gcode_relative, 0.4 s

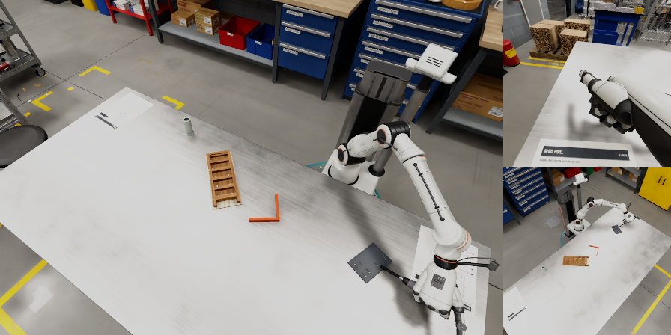R 637 510 783, 3 47 -88, 97 -22 -8, 0, tips 92 136 113, 31 53 86, 7 51 78, -17 52 68, -40 56 88. Base. Camera 1151 50 1847, -54 -32 -78, -51 86 0

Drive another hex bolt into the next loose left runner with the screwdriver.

G91 G1 X0.6 Y0.1 Z-5.1 A-0.3 B0.2 C0.0 S0.0
